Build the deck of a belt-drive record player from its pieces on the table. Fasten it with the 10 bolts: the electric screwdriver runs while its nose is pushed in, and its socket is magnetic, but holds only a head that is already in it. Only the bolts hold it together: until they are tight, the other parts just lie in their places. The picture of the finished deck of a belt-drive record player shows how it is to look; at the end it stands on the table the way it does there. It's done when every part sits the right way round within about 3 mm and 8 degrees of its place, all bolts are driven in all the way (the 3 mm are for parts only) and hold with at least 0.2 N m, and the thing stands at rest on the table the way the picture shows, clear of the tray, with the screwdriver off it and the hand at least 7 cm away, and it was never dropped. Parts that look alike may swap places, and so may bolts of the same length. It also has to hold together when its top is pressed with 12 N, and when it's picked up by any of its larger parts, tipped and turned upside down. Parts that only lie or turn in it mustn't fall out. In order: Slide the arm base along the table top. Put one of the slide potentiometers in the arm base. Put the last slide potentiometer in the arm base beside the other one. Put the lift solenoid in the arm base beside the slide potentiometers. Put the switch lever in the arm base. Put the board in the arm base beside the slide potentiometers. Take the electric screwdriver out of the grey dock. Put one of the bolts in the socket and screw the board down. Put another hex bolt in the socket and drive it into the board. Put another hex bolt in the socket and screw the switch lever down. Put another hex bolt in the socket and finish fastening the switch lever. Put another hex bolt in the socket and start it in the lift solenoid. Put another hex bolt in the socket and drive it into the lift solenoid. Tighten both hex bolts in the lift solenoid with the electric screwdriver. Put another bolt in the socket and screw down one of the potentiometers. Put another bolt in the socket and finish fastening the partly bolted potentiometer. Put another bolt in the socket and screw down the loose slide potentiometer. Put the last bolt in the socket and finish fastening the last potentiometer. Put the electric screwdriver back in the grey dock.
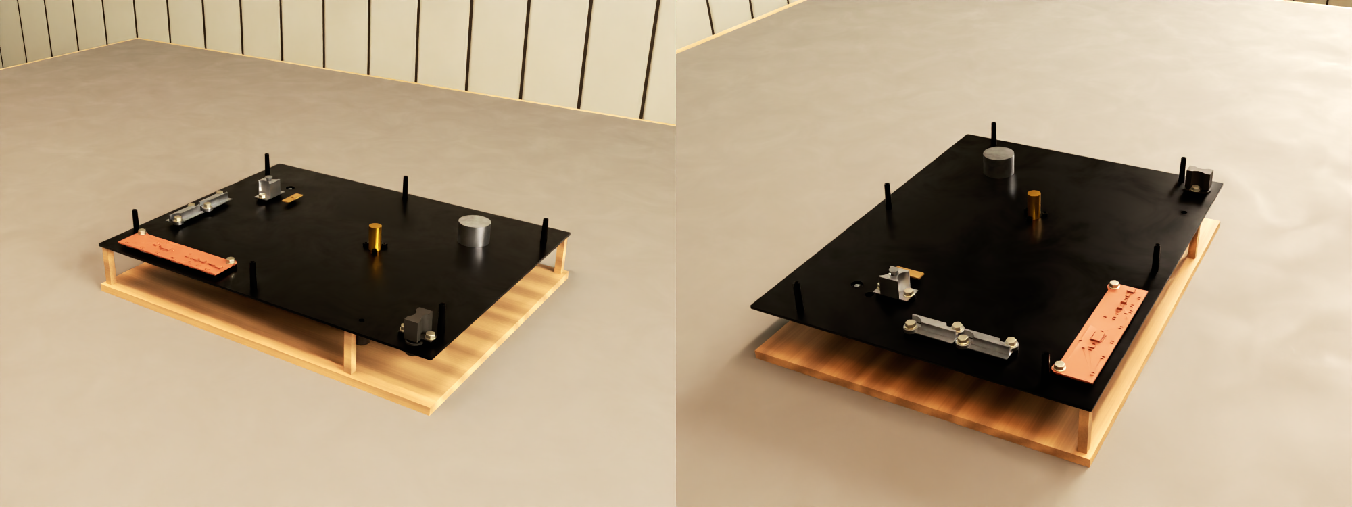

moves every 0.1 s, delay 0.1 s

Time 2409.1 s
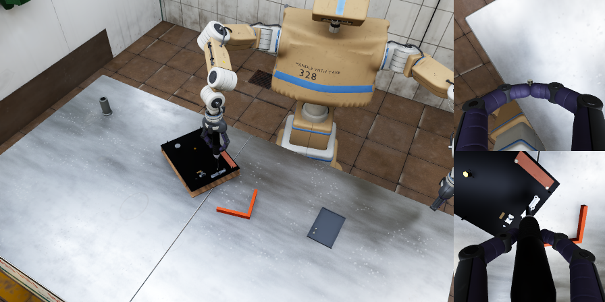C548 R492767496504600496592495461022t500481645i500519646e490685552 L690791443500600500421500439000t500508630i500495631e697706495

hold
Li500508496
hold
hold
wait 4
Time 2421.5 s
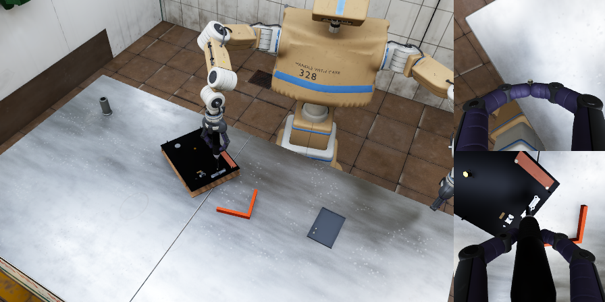C548 R492767496504600496592495461022t500481645i500519646e490685552 L690791443500600500421500439000t500508630i500495631e697706495

hold
hold
hold
hold
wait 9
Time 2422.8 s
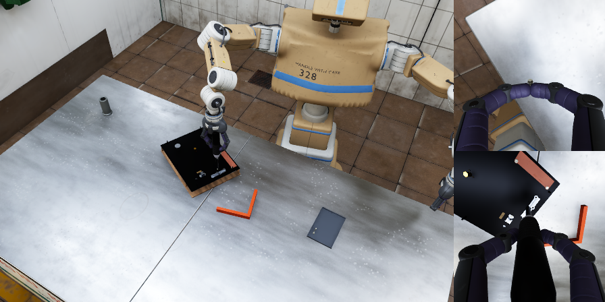C548 R492767496504600496592495461022t500481645i500519646e490685552 L690791443500600500421500439000t500508630i500495631e697706495

hold
hold
hold
hold
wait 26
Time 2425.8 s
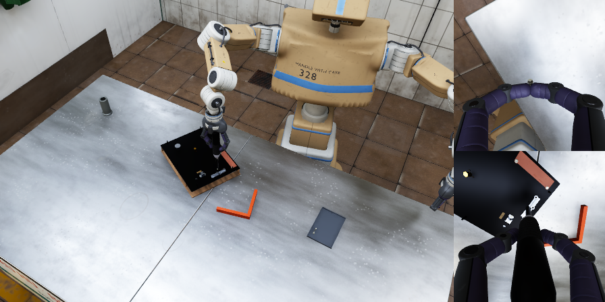C548 R492767496504600496592495461022t500481645i500519646e490685552 L690791443500600500421500439000t500508630i500495631e697706495

hold
hold
hold
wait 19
R499499500
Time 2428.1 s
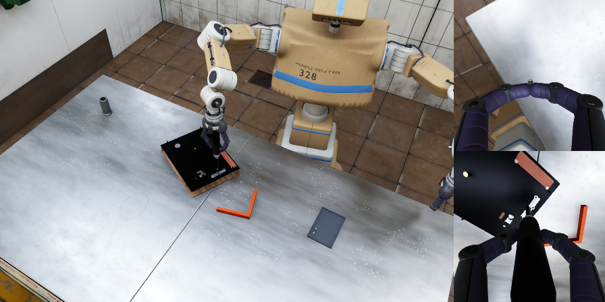C548 R492767496504600496592495461022t500481645i500519646e490685552 L690791443500600500421500439000t500508630i500495631e697706495

R499502497
R499504496
R500506498
R501505501
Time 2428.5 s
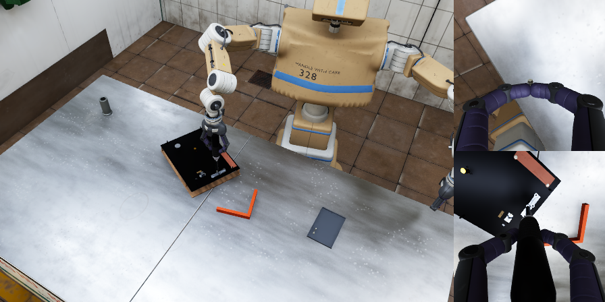C548 R491769494504600496592495461022t500481645i500519646e491687550 L690791442500600500421500439000t500508630i500495631e697706495

R500502502e503500497
hold
hold
hold
